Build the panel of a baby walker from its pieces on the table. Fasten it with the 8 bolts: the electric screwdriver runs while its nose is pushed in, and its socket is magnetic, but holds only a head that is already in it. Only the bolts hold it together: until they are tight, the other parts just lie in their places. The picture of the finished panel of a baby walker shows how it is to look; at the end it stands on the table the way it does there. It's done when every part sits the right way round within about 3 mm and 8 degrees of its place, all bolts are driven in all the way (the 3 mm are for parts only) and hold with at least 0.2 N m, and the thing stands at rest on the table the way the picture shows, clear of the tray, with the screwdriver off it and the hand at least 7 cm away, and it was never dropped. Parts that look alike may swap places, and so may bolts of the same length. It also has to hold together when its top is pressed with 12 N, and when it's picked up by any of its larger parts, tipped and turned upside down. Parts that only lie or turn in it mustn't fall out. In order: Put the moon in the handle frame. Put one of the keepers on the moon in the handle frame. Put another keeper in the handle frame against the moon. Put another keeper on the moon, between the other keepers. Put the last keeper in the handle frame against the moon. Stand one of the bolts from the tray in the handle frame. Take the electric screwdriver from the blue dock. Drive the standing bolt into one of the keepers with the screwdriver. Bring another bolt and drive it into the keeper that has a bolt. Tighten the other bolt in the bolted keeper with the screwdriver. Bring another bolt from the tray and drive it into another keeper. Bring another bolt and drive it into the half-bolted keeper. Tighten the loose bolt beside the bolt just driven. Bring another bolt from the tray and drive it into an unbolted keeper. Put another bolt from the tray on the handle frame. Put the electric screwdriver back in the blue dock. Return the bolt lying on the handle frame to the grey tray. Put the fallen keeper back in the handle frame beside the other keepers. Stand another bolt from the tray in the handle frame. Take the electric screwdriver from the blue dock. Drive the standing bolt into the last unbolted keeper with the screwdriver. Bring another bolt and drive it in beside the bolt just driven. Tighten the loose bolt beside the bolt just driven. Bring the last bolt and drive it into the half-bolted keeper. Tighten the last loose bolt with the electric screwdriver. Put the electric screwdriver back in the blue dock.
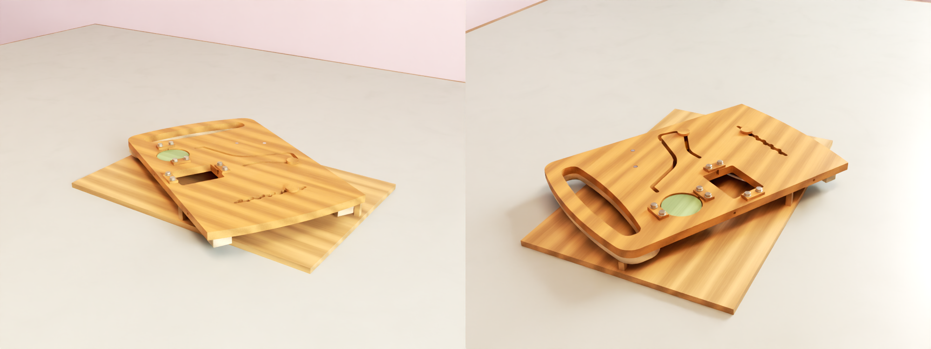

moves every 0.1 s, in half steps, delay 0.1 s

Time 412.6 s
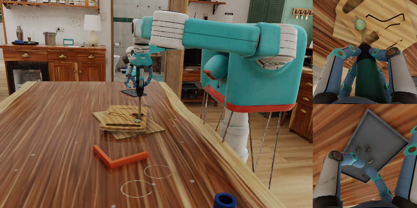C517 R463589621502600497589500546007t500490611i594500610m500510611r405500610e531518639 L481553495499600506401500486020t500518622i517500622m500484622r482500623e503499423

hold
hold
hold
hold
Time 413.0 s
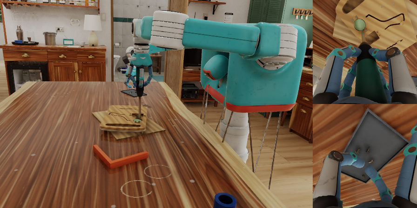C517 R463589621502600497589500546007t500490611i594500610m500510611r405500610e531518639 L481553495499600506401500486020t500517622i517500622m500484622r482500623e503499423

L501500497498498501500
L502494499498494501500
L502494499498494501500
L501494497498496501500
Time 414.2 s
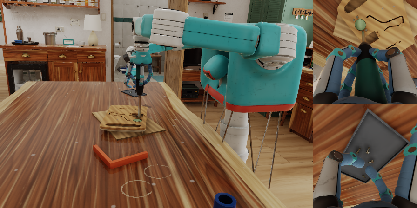C517 R463589621502600497589500546007t500490611i594500610m500510611r405500610e531518639 L481551495499600505402500481020t500518622i517500622m500484622r482500623e503497423

L503494501t500474483
hold
hold
hold
hold
hold
Lm500536472
Li466500474
hold
hold
hold
hold
hold
hold
Lr539500465
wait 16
Lr539500464
hold
hold
hold
hold
hold
hold
hold
hold
hold
hold
Lm501535472
Lm501535472
Lm501535472
Li466500475m501535472
Lm501535472
Lm501535472
Lm501535472
Lm501535472
Lm501535472
Lm501535472r539500463
Lm501535472
Lm501535472
Lm501535472
Lm501535472
R499502503500498500500 Lm501535472
R496508506500496500500 Lm501535472
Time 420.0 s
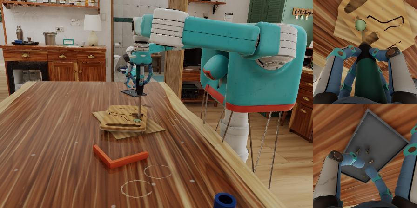C517 R463589621502600497589500546007t500490611i594500610m500510611r405500610e531518639 L481551495499600505402500482020t500518622i517500622m500484622r482500623e503497424

R492516509500496500500 Lm501535472
R489524512500494500500 Lm501535472
R492526509 Lm501535472
R497520503501498502500 Lm501535472
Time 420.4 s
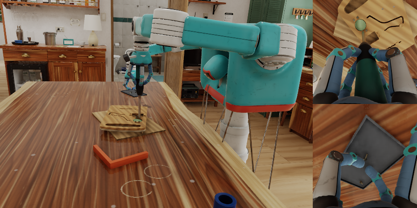C517 R461594623502600498587499549007t500490611i594500610m500510611r405500610e529521637 L481551495499600505402500482020t500518622i517500622m500484622r482500623e503497424

R501512502 Lm501535472
R503506501 Lm501535472
R503504501 Lm501535472
R501504502 Lm501535472
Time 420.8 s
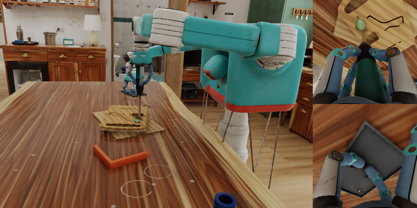C517 R461598623502600498587500550007t500490611i594500610m500510611r405500610e528524636 L481551495499600505402500482020t500518622i517500622m500484622r482500623e503497424

Lm501535472
Rt500499501 Lm501535472
Rm500501501 Lm501535472
Rr498500498 Lm501535472
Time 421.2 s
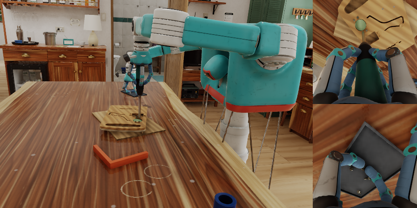C517 R461598623502600498587500550006t500490610i594500610m500510610r405500610e528524636 L481551495499600505402500482020t500518622i517500622m500484622r482500623e503497424

Rt500499502m500501502 Lm501535472
Rr498500497 Lm501535472
Rt500502502i502500498m500498502r498500498 Lm501535472r539500462
Rt500504501m500496501r499500499 Lm501535472
Rt500504500m500495500 Lm501535472
Rt500505500m500495500 Lm501535472
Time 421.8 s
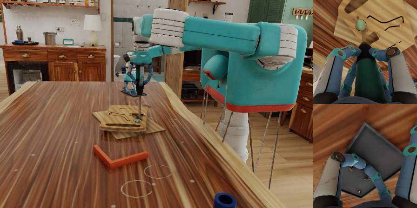C517 R460598623501600498587500550000t500494611i594500611m500507611r405500610e528524636 L481551495499600505402500482020t500518622i517500622m500484622r482500623e503497424

Rt500500499m500499500 Lm501535472
Rt500502498i501500499m500496497r501500500 Lm501535472
Ri498500502r503500503 Lm501535472
Rt500503498i496500503m500496497r505500504 Lm501535472
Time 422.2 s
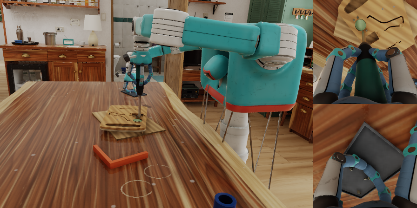C517 R460598624501600498587500550000t500494610i593500611m500506610r406500610e528524636 L481551495499600505402500482020t500518622i517500622m500484622r482500623e503497424

Ri495500504r506500505 Lm501535472
R502498499t500502499m500497498 Lm501535472
R502492499 Li467501475m501535472
R502484499503500501500i497500503m500498499r505500504 Li467501475m501535472
R502476499t500501500i499500501r503500502 Lm501535473
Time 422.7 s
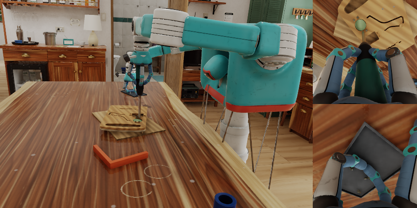C517 R460597623502600498587500550000t500495610i591500613m500506610r408500612e528523636 L481551495499600505402500482020t500518622i517500622m500484622r482500623e503497424

R502474499503500503500r501500500 Lm501535473
R502478499i502500498r498500498 Lm501535473
R503486501r496500497 Lm501535473
Ri502500498r495500496 Lm501535473
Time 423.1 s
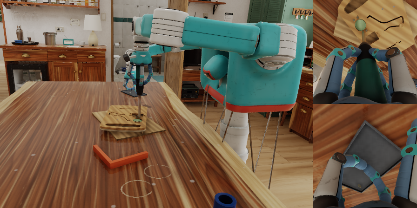C517 R461593624500600500587500550000t500495611i590500614m500506611r414500616e529521637 L481551495499600505402500482020t500518622i517500622m500484622r482500623e503497424

R502496499502500499500r495500496 Li467501476m501535473
Ri504500497 Li467501476m501535473
R502496499500500500500 Li467501476m501535473
Rr496500497 Li467501476m501535473
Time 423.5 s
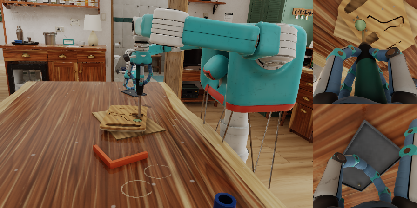C517 R461593624500600501587499550000t500495611i588500615m500506611r412500615e529521637 L481551495499600505402500482020t500518622i517500622m500484622r483500623e503497424

Li467501476m501535473
Ri502500498 Li467501476m501535473
Li467501476m501535473
Li467501476m501535473
